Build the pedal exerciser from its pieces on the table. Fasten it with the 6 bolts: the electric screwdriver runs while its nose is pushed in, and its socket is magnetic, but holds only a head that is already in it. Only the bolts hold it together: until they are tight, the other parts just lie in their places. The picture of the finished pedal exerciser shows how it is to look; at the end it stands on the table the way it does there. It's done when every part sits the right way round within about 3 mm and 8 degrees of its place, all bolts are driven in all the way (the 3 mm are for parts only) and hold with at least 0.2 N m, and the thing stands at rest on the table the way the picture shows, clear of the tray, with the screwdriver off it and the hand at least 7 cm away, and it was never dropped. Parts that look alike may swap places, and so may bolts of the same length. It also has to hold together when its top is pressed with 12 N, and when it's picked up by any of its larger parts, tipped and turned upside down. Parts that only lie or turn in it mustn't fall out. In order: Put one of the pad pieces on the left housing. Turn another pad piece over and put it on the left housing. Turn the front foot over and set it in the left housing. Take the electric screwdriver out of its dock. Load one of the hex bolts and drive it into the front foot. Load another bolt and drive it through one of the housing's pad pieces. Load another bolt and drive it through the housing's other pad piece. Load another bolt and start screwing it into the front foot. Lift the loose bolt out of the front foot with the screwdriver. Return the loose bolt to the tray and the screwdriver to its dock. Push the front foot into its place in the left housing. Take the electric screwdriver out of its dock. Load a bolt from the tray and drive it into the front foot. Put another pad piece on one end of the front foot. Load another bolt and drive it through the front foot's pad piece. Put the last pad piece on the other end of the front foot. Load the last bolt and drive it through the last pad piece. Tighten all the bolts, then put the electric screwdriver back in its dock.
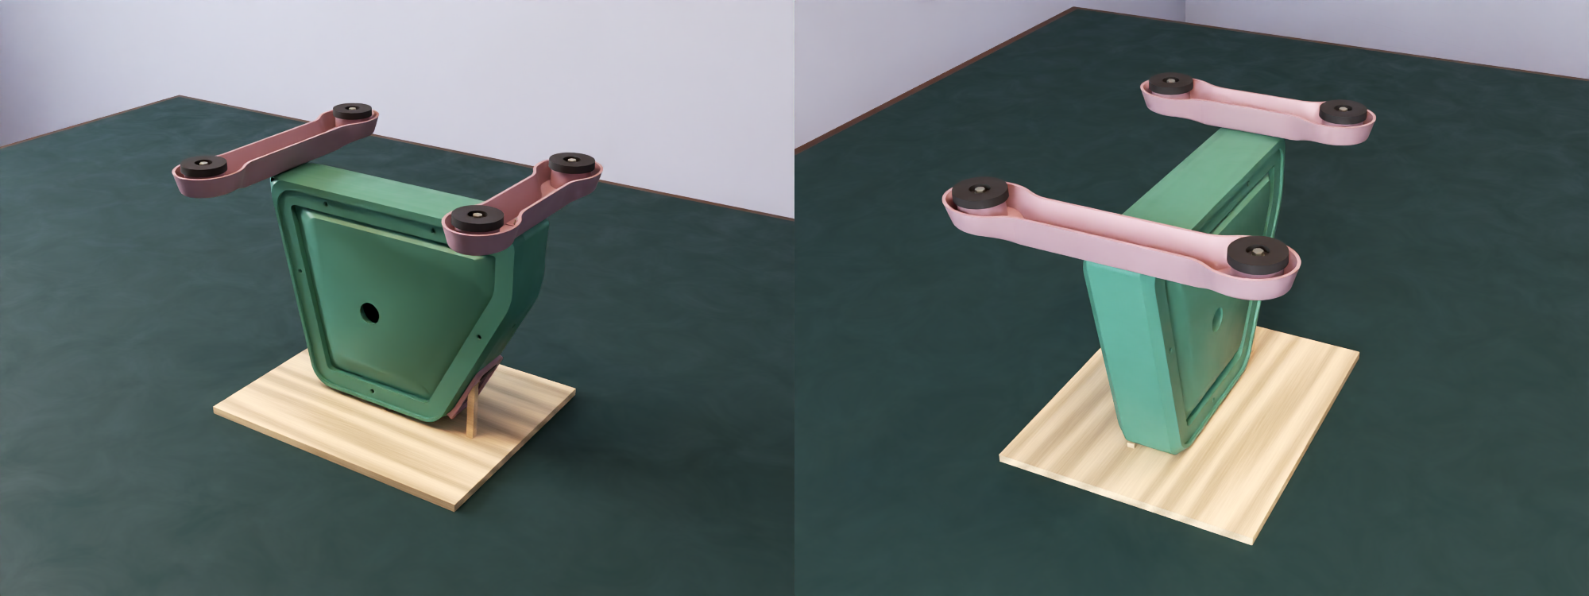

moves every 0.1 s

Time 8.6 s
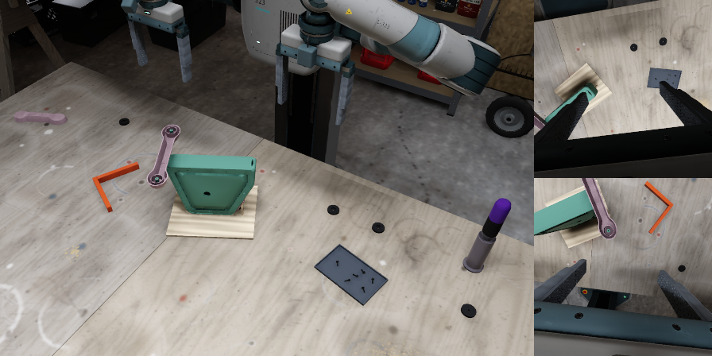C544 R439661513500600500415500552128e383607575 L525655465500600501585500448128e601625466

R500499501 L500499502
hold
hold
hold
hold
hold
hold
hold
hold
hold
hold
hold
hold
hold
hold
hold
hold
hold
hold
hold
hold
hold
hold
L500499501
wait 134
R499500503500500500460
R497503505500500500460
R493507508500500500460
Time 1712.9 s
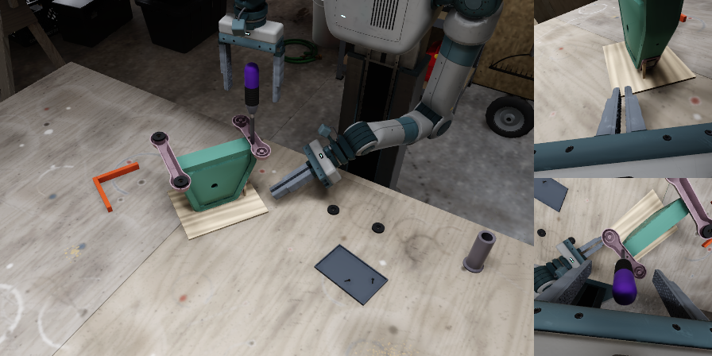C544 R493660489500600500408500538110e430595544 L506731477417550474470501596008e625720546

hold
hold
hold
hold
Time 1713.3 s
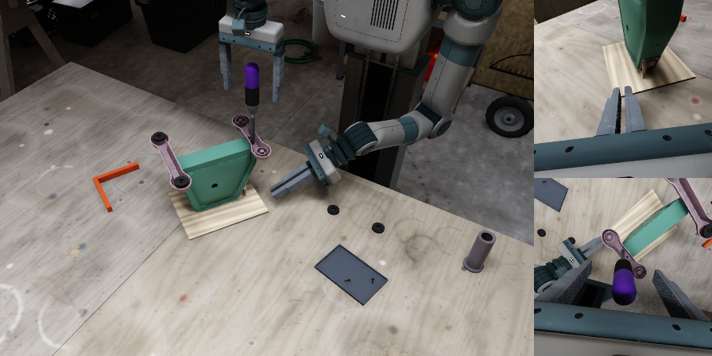C544 R493660489500600500408500538110e430595544 L506731477417550474470501596008e625720546

hold
hold
hold
hold
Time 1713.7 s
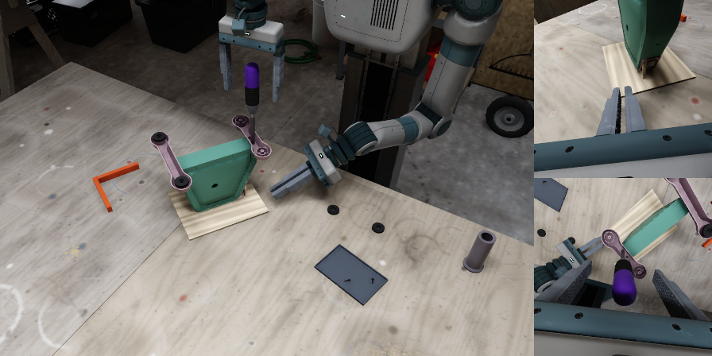C544 R493660489500600500408500538110e430595544 L506731477417550474470501596008e625720546

hold
hold
hold
hold
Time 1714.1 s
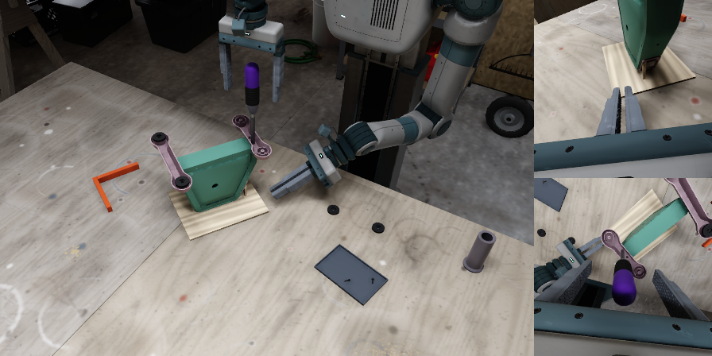C544 R493660489500600500408500538110e430595544 L506731477417550474470501596008e625720546

hold
hold
hold
hold
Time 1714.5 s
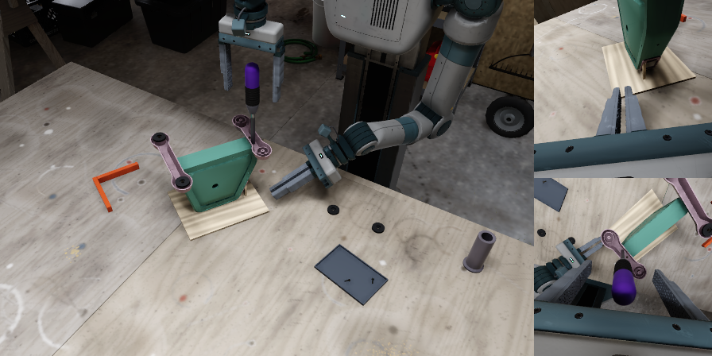C544 R493660489500600500408500538110e430595544 L506731477417550474470501596008e625720546

hold
hold
hold
hold
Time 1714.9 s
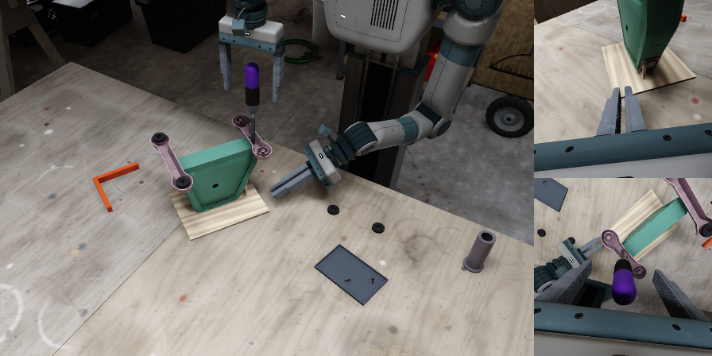C544 R493660489500600500408500538110e430595544 L506731477417550474470501596008e625720546

hold
hold
hold
hold
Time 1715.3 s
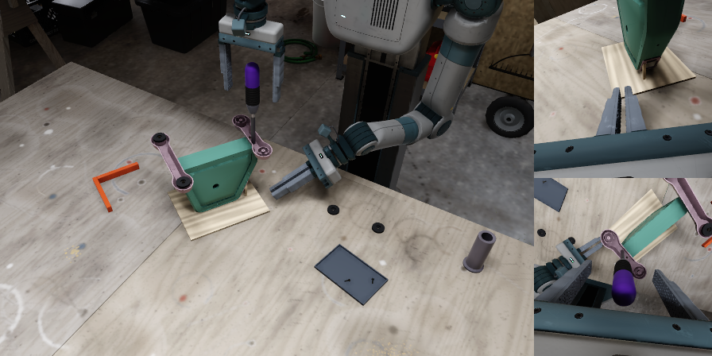C544 R493660489500600500408500538110e430595544 L506731477417550474470501596008e625720546

hold
hold
hold
hold
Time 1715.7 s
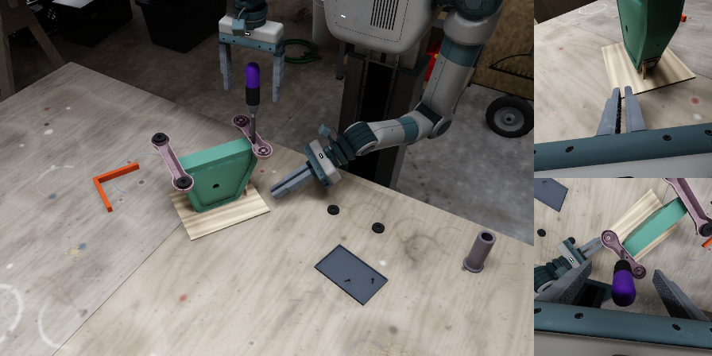C544 R493660489500600500408500538110e430595544 L506731477417550474470501596008e625720546

hold
hold
hold
hold
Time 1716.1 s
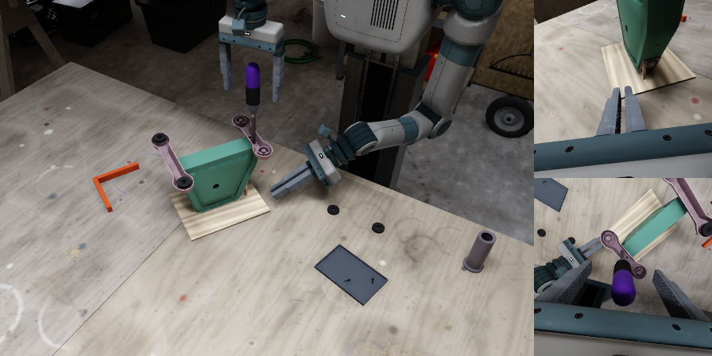C544 R493660489500600500408500538110e430595544 L506731477417550474470501596008e625720546

hold
hold
hold
hold
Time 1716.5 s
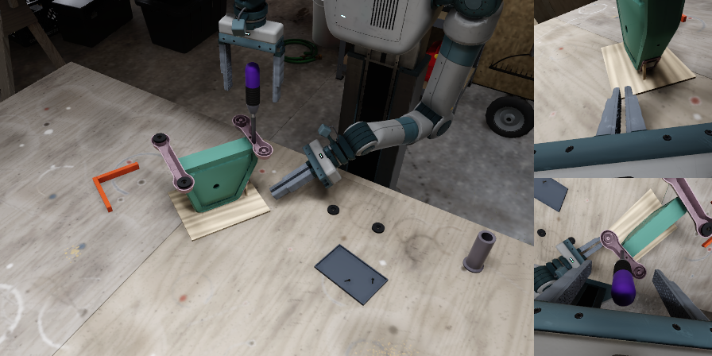C544 R493660489500600500408500538110e430595544 L506731477417550474470501596008e625720546

hold
L501499500
R502499500 L502499499 B500499500
R504499499 L503499499 B500498500
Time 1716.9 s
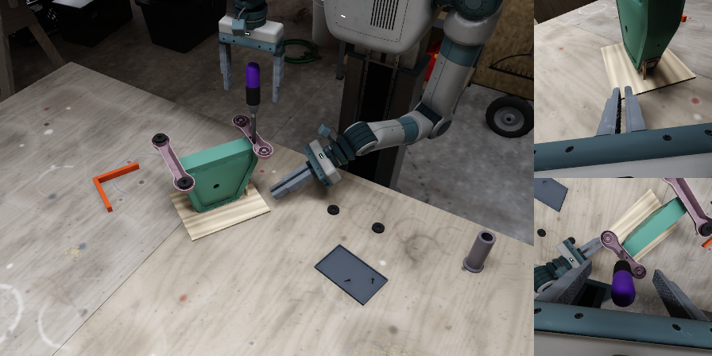C544 R493660489500600500408500538110e429595544 L506731477417550474470500596008e625720546

R505499498 L504499498 B500496500
R506499498 L505499498 B500495500
R507499497 L507499497 B500494500
R508499497 L509499496 B501493500
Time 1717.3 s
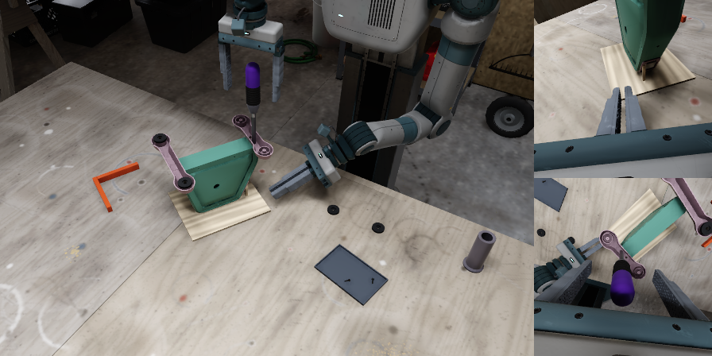C544 R493660489500600500408500538110e429595543 L506731477417550474470501596008e625720547

R510499496 L510500495 B501491500
R511499495 L511500495 B501490500
R512499494 L512500494 B500489500
R514499494 L513499494 B500488500
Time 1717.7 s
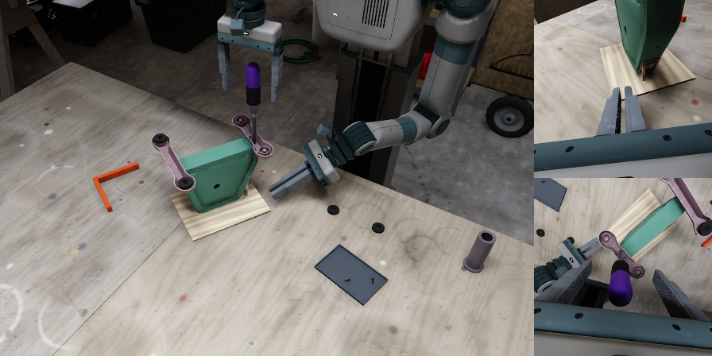C544 R492660489500600500408500538110e427595542 L505732477417550474470500595008e624721547

R515499493 L515499493 B500487500
R516499493 L515499493 B501486500
R516499492 L516499492 B501486500
R517499491e512496484 L517499491 B501485500
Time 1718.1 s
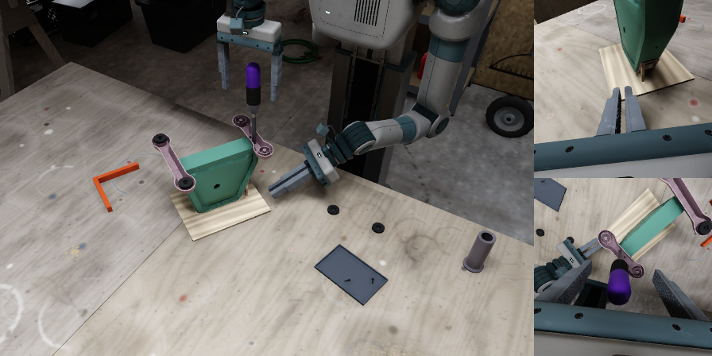C544 R492660490499600500408500538110e425595540 L505731478417550474470500596008e623721548

R518499491 L518499490 B501484500
R520499491 L519499491 B501483500
R519499491 L519499490 B501483500
R520499490 L519499490 B501483500
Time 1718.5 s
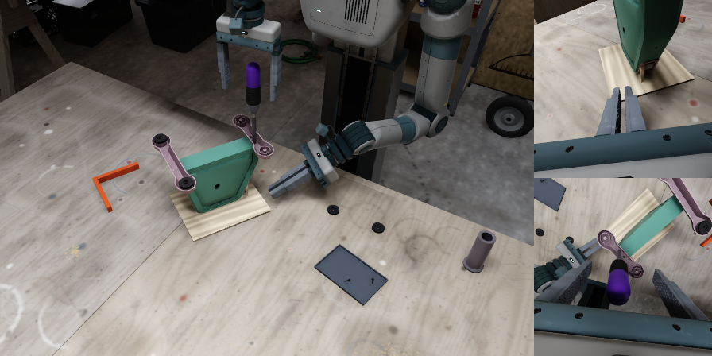C544 R492660490499600500408499538110e423594538 L504731478417550474470500596008e623721548

R520499490 L520499489 B501482500
R521499490 L520499490 B501482500
R520499490 L520499490 B501482500
R520499490 L520499490 B501482500
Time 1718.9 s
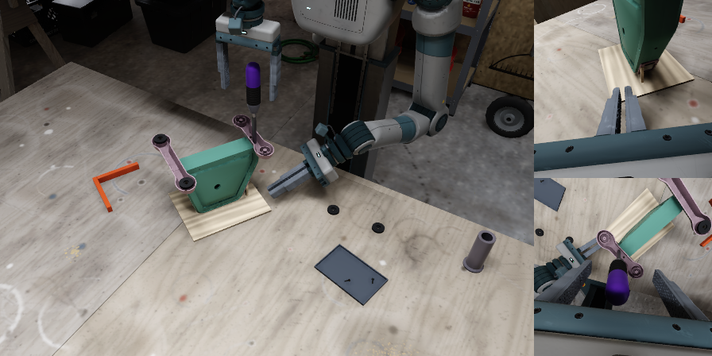C544 R492660490499600500408499538110e421593536 L504731478417550474470500596008e623720549

R521499489 L520499489 B501482501
R520499490 L520499489 B501482501
R520499490 L520499489 B500482500
R520500490 L520499490 B500482500
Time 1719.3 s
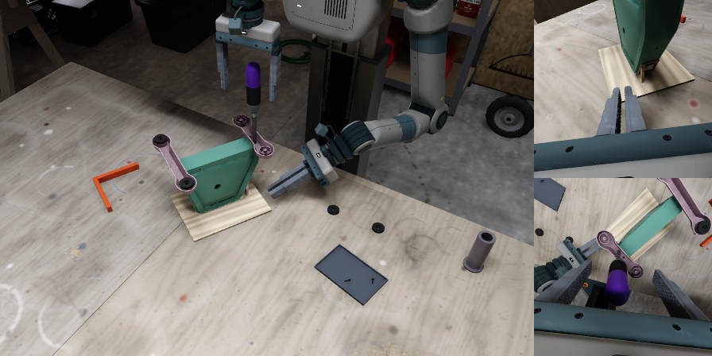C544 R491660490499600500408499538110e420593535 L504731478417550474470500595008e622719549

R520500491 L519499491 B501483500
R519499491e516497486 L519499491 B501484500
R518499491 L518500490 B501484500
R517499491 L517500491 B501485500
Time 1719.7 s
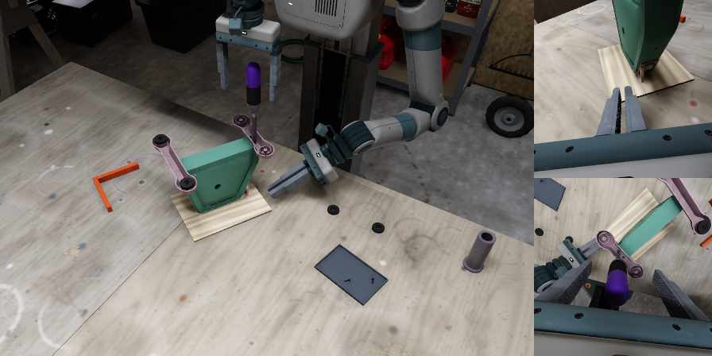C544 R492660490499600500407499538110e419592533 L504732478417550474470500595008e622717550

R517499493 L516499492 B501485500
R515499493 L515499492 B501486500
R515499493 L515499493 B500487500
R513499493 L514499494 B500488500
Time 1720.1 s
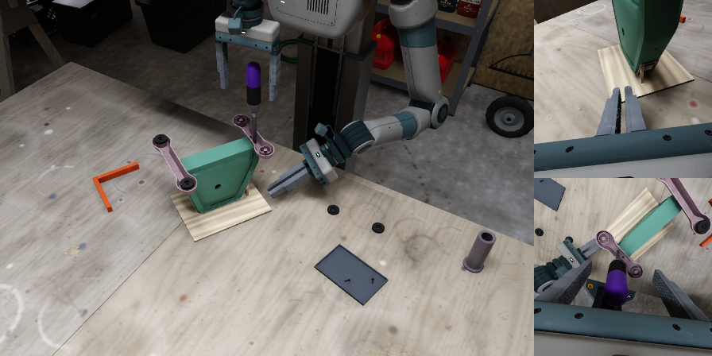C544 R491660490499600500408499538110e419592532 L504732478417550474470500595008e622715551

R513499494 L513499494 B500489500
R512499495 L511499495 B501490501
R510499496 L510499495 B501492500
R509500496 L509499496 B501493500
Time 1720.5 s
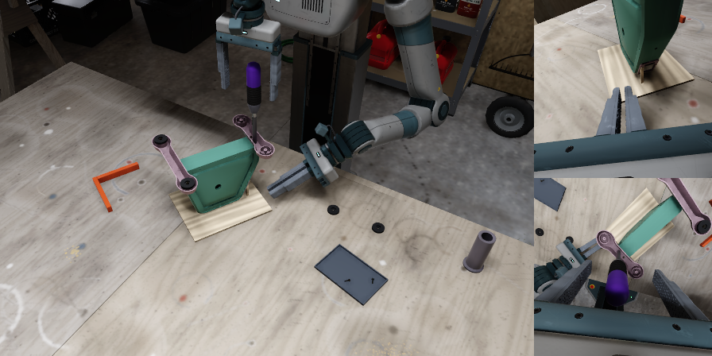C544 R492660490499600500407499538110e418592532 L504732478417550474470500595008e622714551

R508499497 L508499496 B500494500
R506499498 L506499498 B500495500
R505499499 L505499499 B500496500
L503499499 B500497500
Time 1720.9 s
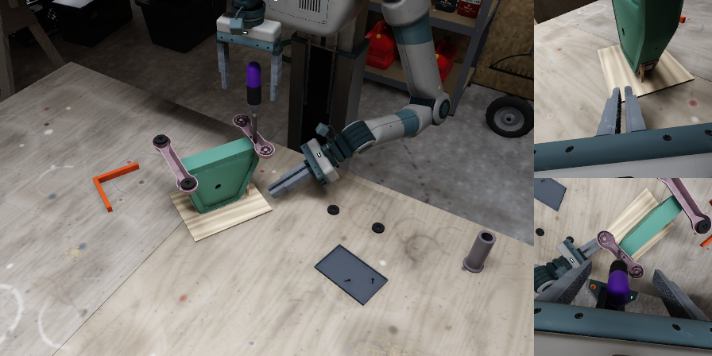C544 R492660490499600500407499538110e418592531 L505731478417550474470500595008e623713551

hold
hold
R501499501
hold
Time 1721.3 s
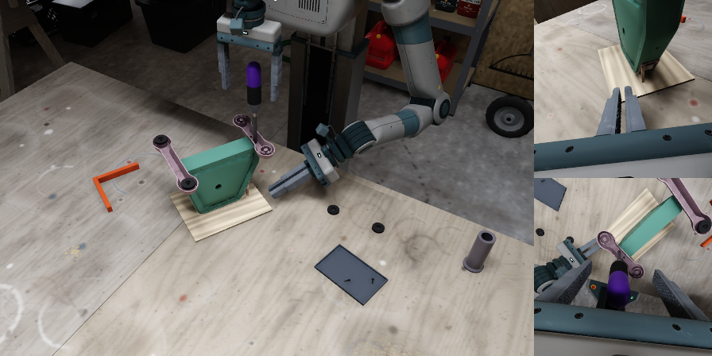C544 R492660490499600500407500538110e419592531 L505731478417550474470500595008e623713551

hold
hold
hold
hold
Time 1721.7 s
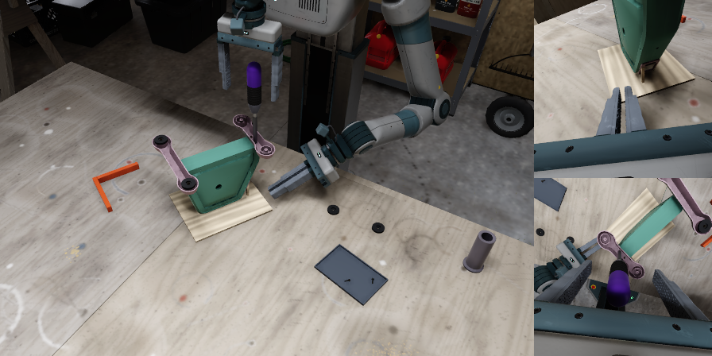C544 R492660490499600500407500538110e419592531 L505731477417550474470500595008e623713551

hold
hold
hold
hold
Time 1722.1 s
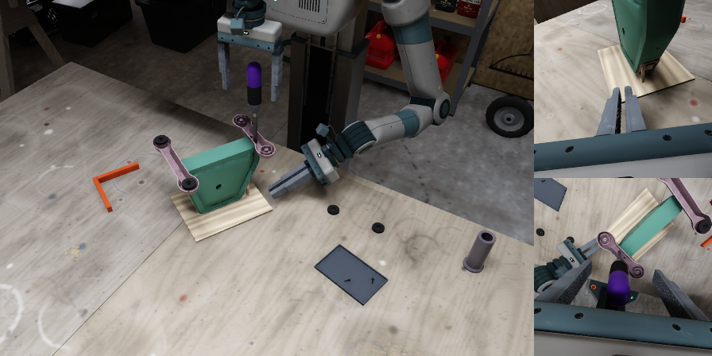C544 R492660489499600500407500538110e419592531 L505731477417550474470500595008e623713551

hold
hold
hold
hold
